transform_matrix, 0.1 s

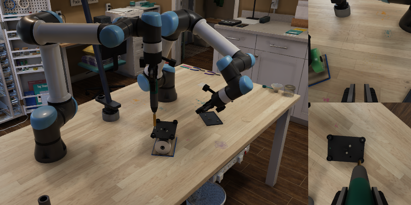R 433 -79 360, 0 1 -100, 61 -79 -1, 35. L 486 209 143, -73 -15 -66, -20 98 0, 13. Camera 1244 -912 855, -62 64 -45, 72 69 -2
right matrix: 0.789 0.614 0.001 0.433 0.614 -0.789 0.010 -0.079 0.007 -0.007 -1.000 0.360; gripper: 0.035
left matrix: -0.650 -0.197 -0.734 0.486 -0.128 0.980 -0.149 0.209 0.749 -0.003 -0.662 0.143; gripper: 0.013

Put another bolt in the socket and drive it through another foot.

right matrix: 0.790 0.614 0.002 0.432 0.614 -0.790 0.001 -0.087 0.003 0.000 -1.000 0.343; gripper: 0.025
left matrix: -0.766 -0.196 -0.612 0.481 -0.154 0.981 -0.122 0.237 0.624 0.000 -0.781 0.130
